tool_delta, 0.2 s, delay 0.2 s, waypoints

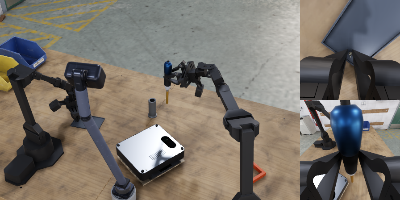R 59 937 1320, -88 33 32, 34 0 94, 29. L -390 1267 1420, 0 100 0, 37 0 -93, 9. Camera 1282, -1 63 78, 100 2 0

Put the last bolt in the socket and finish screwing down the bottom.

R500500500501500500495 L500501500500500500495
